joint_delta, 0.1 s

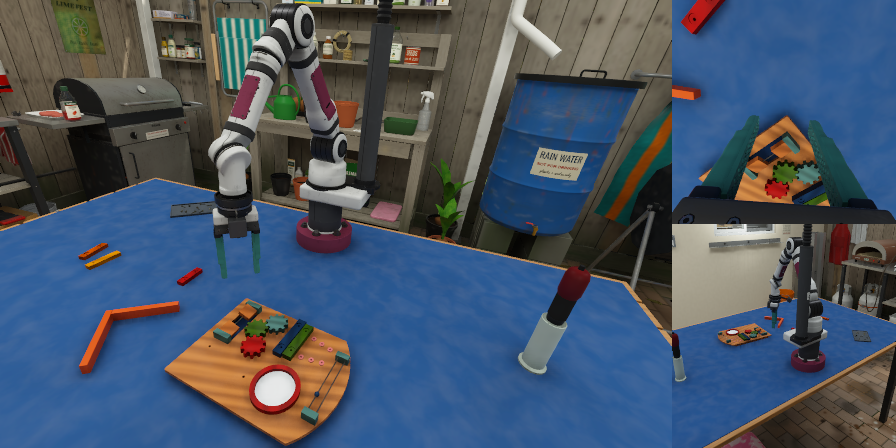R joints 10 27 120 -9 38 -63, 337 -59 85, 1 1 -100, -66 75 0, 55. Camera 786 292 485, -85 -28 -46, -34 94 7

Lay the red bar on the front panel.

R577517480481505286507
